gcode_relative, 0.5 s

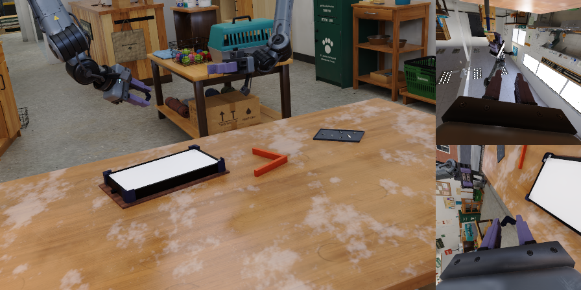R 105 -306 232, -17 81 -56, 49 -43 -76, 34. L 113 -71 269, 23 -97 10, 96 24 12, 30. Base. Camera 1448 -786 583, -83 43 -35, 49 87 -10

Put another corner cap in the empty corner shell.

T1 G91 G1 X13.7 Y99.5 Z27.1 A16.8 B11.0 C0.9 S31.3
T2 G91 G1 X8.1 Y-25.3 Z-2.4 A2.2 B-2.8 C1.9 S30.0
